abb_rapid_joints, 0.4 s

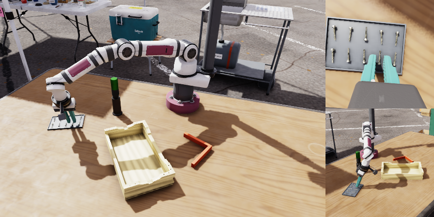R joints 43 74 40 -48 90 92, 330 -426 31, -34 -16 -93, -43 91 0, 12. Camera 1044 201 688, -79 -23 -56, -29 96 2
MoveAbsJ [43.3,74.3,39.6,-47.5,90.3,92.2], vmax, fine, tool0;
g_MoveTo 12.1;

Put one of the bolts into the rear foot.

MoveAbsJ [43.2,76.1,39.1,-47.0,88.7,93.3], vmax, fine, tool0;
